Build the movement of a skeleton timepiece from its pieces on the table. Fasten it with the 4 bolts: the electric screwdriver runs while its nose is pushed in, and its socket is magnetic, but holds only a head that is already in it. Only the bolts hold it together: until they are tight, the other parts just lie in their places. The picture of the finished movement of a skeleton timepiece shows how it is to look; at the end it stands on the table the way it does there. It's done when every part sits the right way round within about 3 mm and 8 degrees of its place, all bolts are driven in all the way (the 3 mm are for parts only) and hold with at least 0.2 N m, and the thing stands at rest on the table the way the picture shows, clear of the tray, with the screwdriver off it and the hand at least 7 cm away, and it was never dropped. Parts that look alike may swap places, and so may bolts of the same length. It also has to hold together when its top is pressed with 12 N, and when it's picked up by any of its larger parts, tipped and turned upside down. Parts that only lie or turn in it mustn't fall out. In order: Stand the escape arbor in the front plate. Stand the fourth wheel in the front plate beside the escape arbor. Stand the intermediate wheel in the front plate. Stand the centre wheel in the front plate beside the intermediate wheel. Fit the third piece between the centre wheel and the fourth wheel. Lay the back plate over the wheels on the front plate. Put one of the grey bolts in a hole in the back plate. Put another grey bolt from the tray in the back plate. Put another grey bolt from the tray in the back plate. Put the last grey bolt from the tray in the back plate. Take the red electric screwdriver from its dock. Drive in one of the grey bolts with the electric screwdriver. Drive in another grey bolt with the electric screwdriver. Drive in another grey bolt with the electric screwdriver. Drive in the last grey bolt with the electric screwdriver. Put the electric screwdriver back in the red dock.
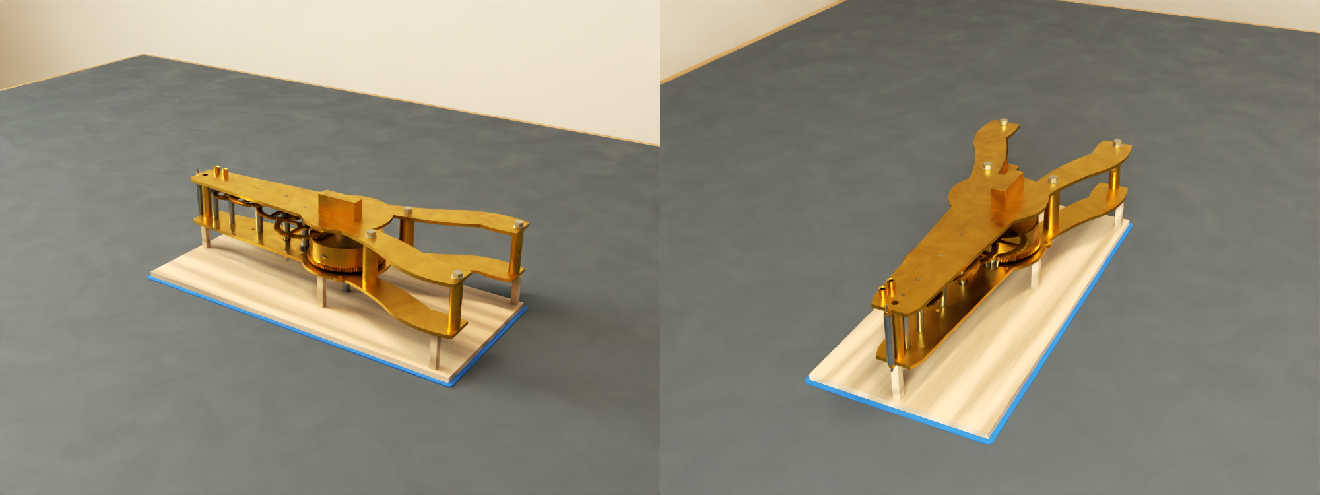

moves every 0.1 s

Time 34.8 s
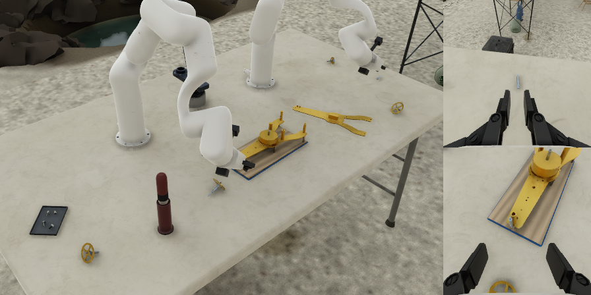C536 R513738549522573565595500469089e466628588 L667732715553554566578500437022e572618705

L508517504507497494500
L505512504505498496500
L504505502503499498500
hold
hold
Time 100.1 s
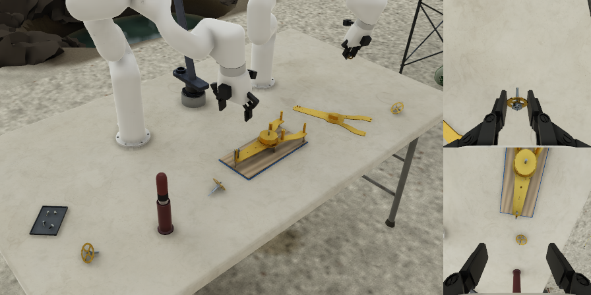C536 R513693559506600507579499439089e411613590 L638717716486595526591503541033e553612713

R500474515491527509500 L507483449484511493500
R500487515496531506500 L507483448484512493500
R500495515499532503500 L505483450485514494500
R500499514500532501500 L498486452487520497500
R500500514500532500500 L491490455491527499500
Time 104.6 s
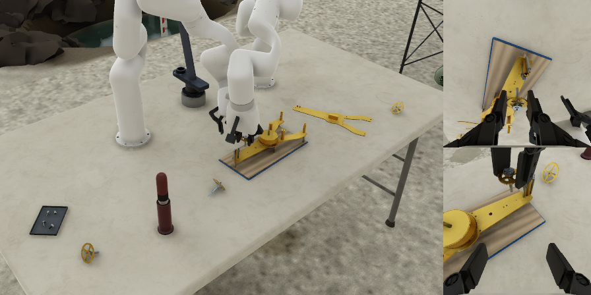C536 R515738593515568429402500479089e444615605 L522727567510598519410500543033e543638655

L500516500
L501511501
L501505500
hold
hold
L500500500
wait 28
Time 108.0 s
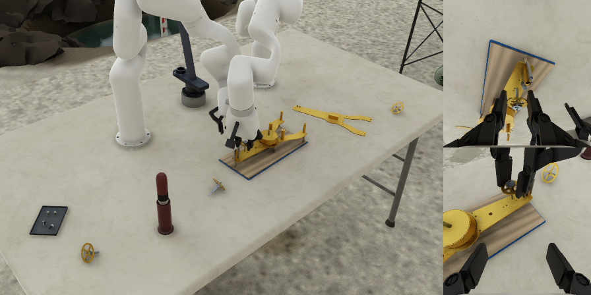C536 R515738593515568429402500479089e444615605 L522731567509598519410500543033e543639654

L499501499
L497503497
L495506495500500501500
L496506496
L499505498
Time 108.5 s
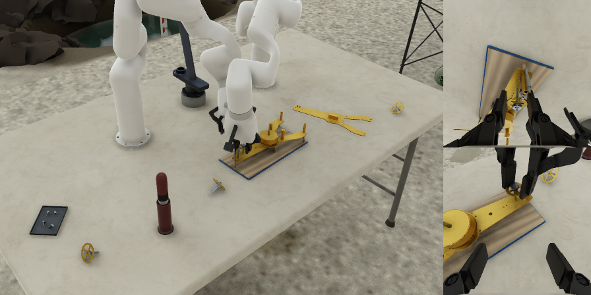C536 R515738593515568429402500479089e444615605 L521733566509598519410500543033e543642653

L499502498
hold
hold
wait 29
L500499501
hold
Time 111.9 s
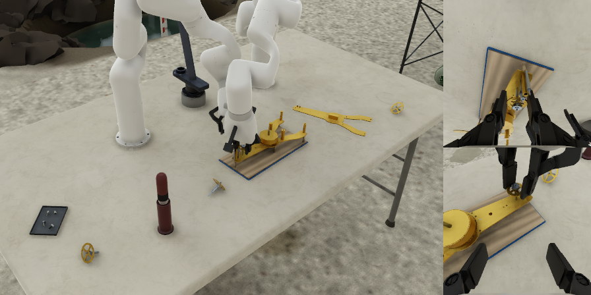C536 R515738593515568429402500479089e444615605 L520733566509598519410500543033e543642652

hold
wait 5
L500501500
hold
L500502501
hold
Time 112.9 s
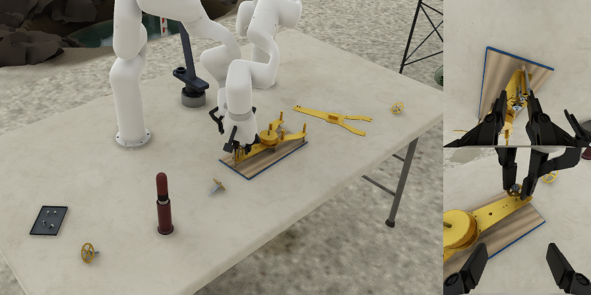C536 R515738593515568429402500479089e444615605 L520734566509598519410500543033e543642653

L500501500
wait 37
L500499500
L500499499
hold
hold
hold
hold
hold
hold
hold
L501499499
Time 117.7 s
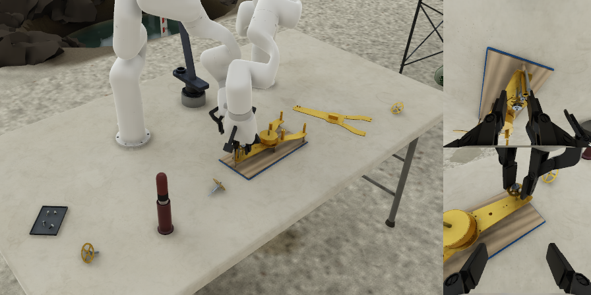C536 R515738593515568429402500479089e444615605 L520733566509598519410500543033e543642652

hold
hold
L500501501
hold
hold
L500500499
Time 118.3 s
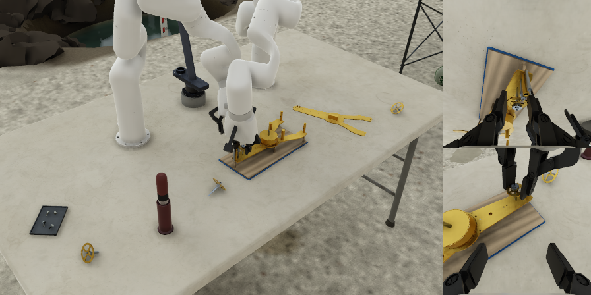C536 R515738593515568429402500479089e444615605 L521733566509598519410500543033e543642652

hold
hold
hold
L500500501
hold
hold
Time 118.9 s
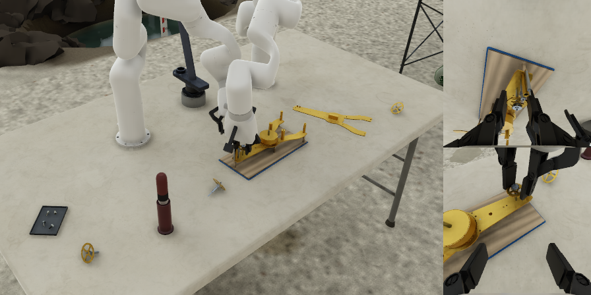C536 R515738593515568429402500479089e444615605 L521734566509598519410500543033e543642652

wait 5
L499498501
hold
L500499499
hold
hold
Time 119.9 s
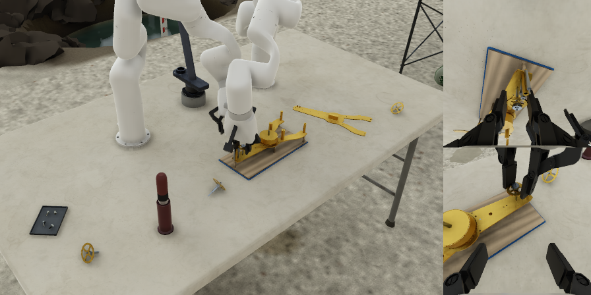C536 R515738593515568429402500479089e444615605 L521733566509598519410500543033e543642652

hold
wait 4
L499499501
hold
L500500500
L501502500
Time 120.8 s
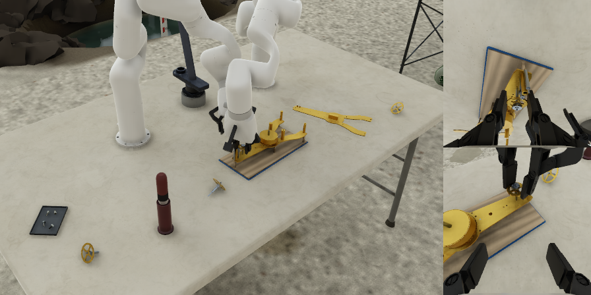C536 R515738593515568429402500479089e444615605 L520733566509598519410500543033e543642653

hold
hold
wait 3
L499499499
L499498498
hold
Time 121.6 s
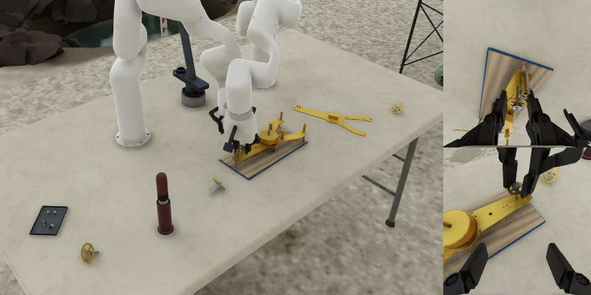C536 R515738593515568429402500479089e444615605 L520733565508598519410500543033e543642652

L501500501
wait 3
L500500500
hold
hold
L500501500
hold
